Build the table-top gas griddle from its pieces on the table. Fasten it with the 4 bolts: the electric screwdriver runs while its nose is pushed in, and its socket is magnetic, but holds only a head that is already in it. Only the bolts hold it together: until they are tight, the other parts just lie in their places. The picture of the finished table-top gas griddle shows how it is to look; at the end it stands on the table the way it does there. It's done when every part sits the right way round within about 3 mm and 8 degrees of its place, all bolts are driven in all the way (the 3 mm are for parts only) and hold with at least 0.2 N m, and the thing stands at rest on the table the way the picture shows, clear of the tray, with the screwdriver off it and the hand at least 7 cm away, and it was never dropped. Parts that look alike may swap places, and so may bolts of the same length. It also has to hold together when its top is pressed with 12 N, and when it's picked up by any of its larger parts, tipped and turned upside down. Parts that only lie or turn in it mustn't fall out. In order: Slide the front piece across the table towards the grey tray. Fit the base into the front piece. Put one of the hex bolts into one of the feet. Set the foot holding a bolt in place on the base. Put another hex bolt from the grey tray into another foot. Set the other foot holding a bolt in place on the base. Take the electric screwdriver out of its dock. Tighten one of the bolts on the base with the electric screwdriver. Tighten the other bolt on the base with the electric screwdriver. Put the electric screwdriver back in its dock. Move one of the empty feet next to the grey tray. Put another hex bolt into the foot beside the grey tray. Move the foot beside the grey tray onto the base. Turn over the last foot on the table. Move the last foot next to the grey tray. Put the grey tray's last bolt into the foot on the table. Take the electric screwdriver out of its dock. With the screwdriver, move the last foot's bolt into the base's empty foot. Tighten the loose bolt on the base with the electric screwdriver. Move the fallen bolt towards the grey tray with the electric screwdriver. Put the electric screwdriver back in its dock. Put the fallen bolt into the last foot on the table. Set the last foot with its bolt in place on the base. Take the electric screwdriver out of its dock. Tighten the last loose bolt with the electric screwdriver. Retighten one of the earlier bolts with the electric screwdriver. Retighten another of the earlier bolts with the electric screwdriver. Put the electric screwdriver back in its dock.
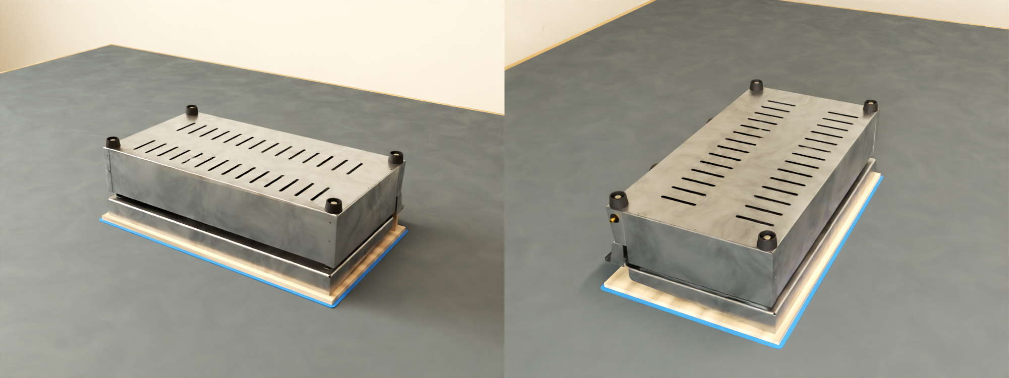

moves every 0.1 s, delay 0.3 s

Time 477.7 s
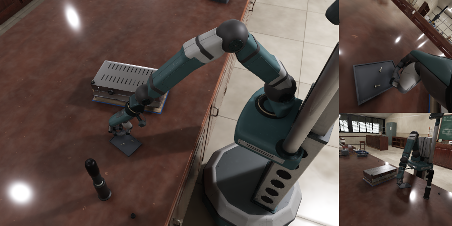C551 R451731413501599489400501502000t518540607i519553608m507544566e549625430

hold
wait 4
R501500496
R502501486498500501500
R505501476497500501500
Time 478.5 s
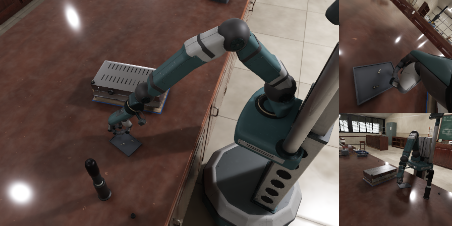C551 R451730413501599489400501502000t518540607i519553608m507544566e549625430

R506501470496500501500
R507501468495500501500
R507502467494501501500
R508502466494500501500
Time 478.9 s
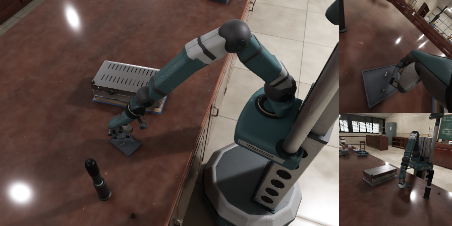C551 R453730402500599484400500502000t518540607i519553608m507544566e550625428

R509501467494500501500
R508501466494500501500
R508501465494500501500
R507502466494500500500
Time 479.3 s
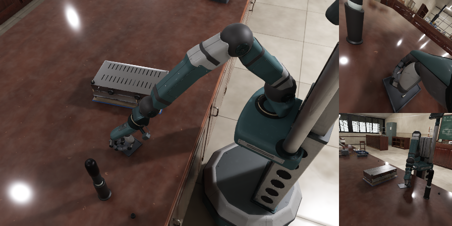C551 R455731391498597478400499502000t518540607i519553608m507544566e551625423

R508501467494500500500
R508501466494500500500
R508501466494500500500
R508501467494500500500
